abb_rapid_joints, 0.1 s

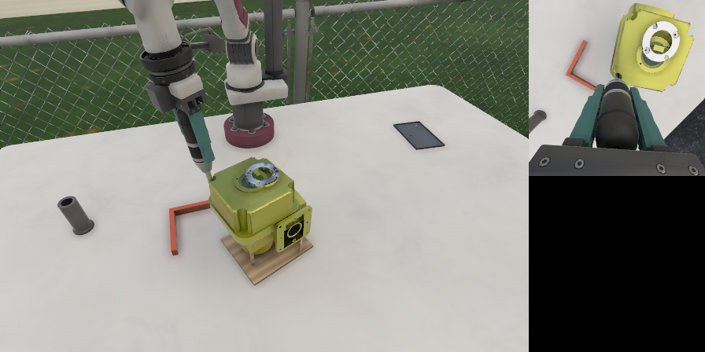R joints 22 33 67 -26 100 7, 432 -151 263, -2 10 -99, 87 50 3, 36. Camera 866 -125 561, -74 15 -65, 22 97 -4
MoveAbsJ [21.6,33.0,67.3,-26.3,99.6,6.9], vmax, fine, tool0;
g_MoveTo 35.8;

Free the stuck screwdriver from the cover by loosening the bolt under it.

MoveAbsJ [21.5,33.0,67.1,-26.9,99.7,26.3], vmax, fine, tool0;
g_MoveTo 25.8;
